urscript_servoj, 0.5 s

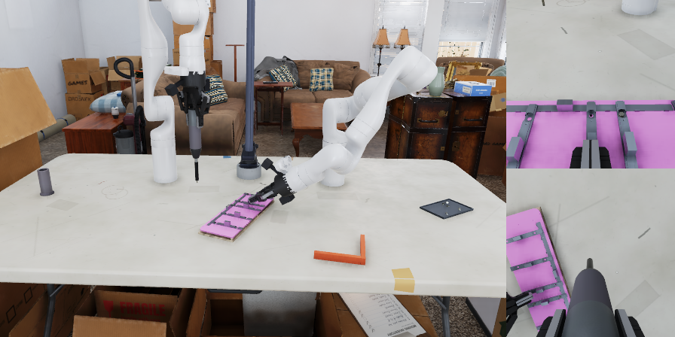R joints 27 6 -5 100 0 75 -71, 349 -147 311, -1 0 -100, -62 -78 1, 38. L joints -21 64 -41 113 -32 34 137, 364 42 59, -32 -78 -54, -92 38 0, 0. Camera 1581 92 585, -94 -4 -33, -5 100 0
servoj([0.4775, 0.1027, -0.0916, 1.7417, 0.0074, 1.3040, -1.2425]) # right
rq_move(142) # right
servoj([-0.3649, 1.1257, -0.7235, 1.9715, -0.5631, 0.5862, 2.3870]) # left
rq_move(255) # left

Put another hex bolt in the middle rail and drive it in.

servoj([0.5899, 0.1773, -0.1562, 1.6692, 0.0237, 1.3006, -1.4212]) # right
rq_move(171) # right
servoj([-0.3638, 1.1545, -0.7167, 1.9672, -0.5544, 0.5700, 2.3994]) # left
